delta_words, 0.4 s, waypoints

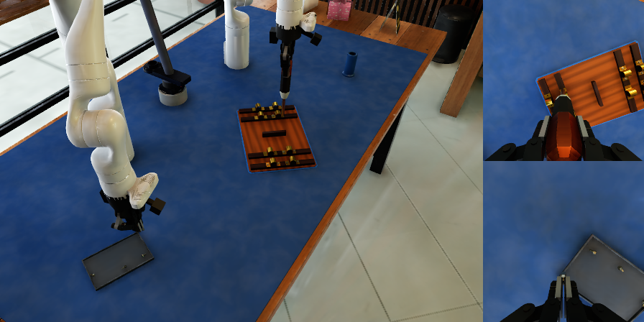R -256 789 597, 5 100 4, -33 6 -94, 2. L 141 655 1095, 3 100 -2, -23 -1 -97, 30. Camera 1617, 0 70 72, 100 0 0

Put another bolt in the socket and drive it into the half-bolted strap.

R right 65 up 30 away 40 tipaway 5 ccw 18 tipright 10 close 2 L down 5 away 1 tipaway 0 close 30
